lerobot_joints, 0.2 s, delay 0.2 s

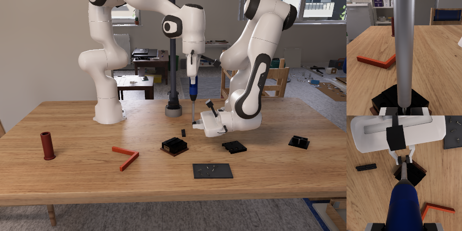R joints 27 1 24 119 0 59 -29, 409 70 321, 1 2 -100, 99 -17 0, 35. L joints -22 30 34 146 95 69 6, 410 81 117, -1 -100 -8, -100 1 -1, 12. Camera 1541 -49 631, -92 3 -38, 3 100 0
{"right_j1.pos": 26.8, "right_j2.pos": 1.0, "right_j3.pos": 24.1, "right_j4.pos": 119.3, "right_j5.pos": 0.0, "right_j6.pos": 58.7, "right_j7.pos": -29.0, "right_grip.pos": 43, "left_j1.pos": -22.4, "left_j2.pos": 30.0, "left_j3.pos": 33.8, "left_j4.pos": 146.0, "left_j5.pos": 94.9, "left_j6.pos": 69.0, "left_j7.pos": 6.5, "left_grip.pos": 15}

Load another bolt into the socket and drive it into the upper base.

{"right_j1.pos": 26.1, "right_j2.pos": -1.7, "right_j3.pos": 23.4, "right_j4.pos": 120.4, "right_j5.pos": 1.5, "right_j6.pos": 60.2, "right_j7.pos": -31.3, "right_grip.pos": 0, "left_j1.pos": -22.0, "left_j2.pos": 30.6, "left_j3.pos": 33.6, "left_j4.pos": 145.7, "left_j5.pos": 95.0, "left_j6.pos": 68.3, "left_j7.pos": 6.1, "left_grip.pos": 15}
